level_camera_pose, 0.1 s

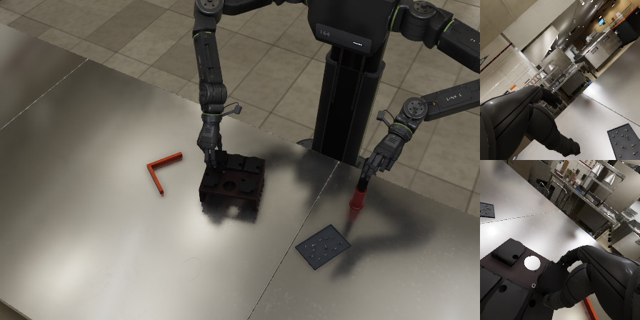R -80 1171 1008, 14 99 -3, -32 2 -95, 54, tips 13 9 105, 20 75 106, 5 76 105, -9 36 47, -18 35 43. L 360 1039 835, -31 87 -39, 54 50 68, 69, tips 13 2 105, 20 -80 105, 6 -80 106, -8 -34 56, -18 -33 50. Base. Camera 1326, 0 76 65, 100 0 0
R480793502514599497468502405054t500500500i500500500m500500500r500500500l500500500 L590760459469587461554550568069t500500500i500500500m500500500r500500500l500500500 B500500500

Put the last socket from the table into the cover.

R488794490516599497478501402040t501513499i499492500m500496500l500499500 Lr500500499l500500499
